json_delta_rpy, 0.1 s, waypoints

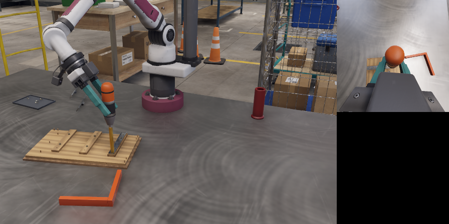R 435 47 925, -7 61 -79, 99 12 0, 34. Camera 1176 582 1318, -82 -39 -41, -42 91 -1

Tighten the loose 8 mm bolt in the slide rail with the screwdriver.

{"arm": {"position": {"x": 0.0, "y": 0.0, "z": -2.7}, "rotation": {"roll": -0.2, "pitch": 0.0, "yaw": 0.0}, "grip": 0.00}}
